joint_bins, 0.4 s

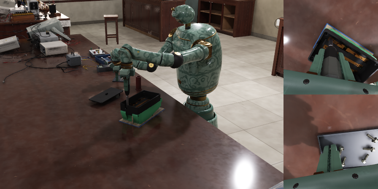R joints 55 -13 30 81 28 -147 48, 574 -303 15, 0 0 -100, -29 -96 0, 4. L joints 101 39 -69 49 123 -131 26, 642 402 207, 0 0 -100, -50 -87 0, 29. Torso joints 230. Base. Camera 990 2049 843, -24 -90 -37, -97 26 -1

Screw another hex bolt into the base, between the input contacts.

128 128 128 128 128 128 128 0 128 128 128 128 128 128 128 44 128 128 128 128
